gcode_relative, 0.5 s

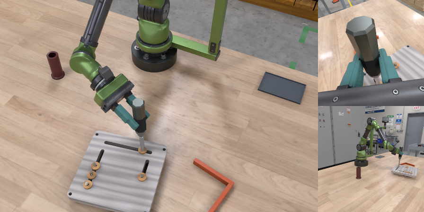R 413 165 189, 23 88 -41, 97 -26 -2, 31. Camera 917 466 957, -57 -28 -77, -44 90 1

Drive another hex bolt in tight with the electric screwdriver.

G91 G1 X8.8 Y-6.5 Z4.4 A3.6 B4.6 C0.3 S0.4
